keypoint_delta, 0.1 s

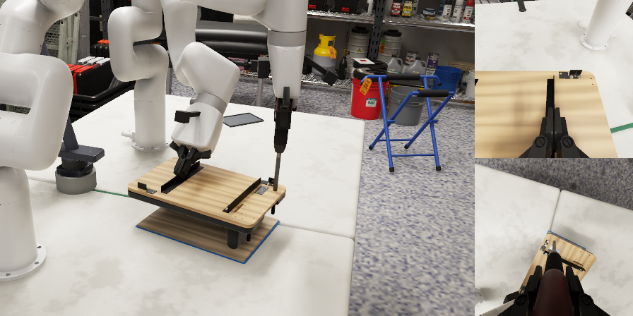R 113 334 992, 4 100 1, 0 1 -100, 33. L -100 484 1031, -33 70 -63, -89 -1 45, 1. Camera 610, 2 40 91, 100 -5 0

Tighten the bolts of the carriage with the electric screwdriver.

R499506501500501466500500533 L500502500506501499498500503
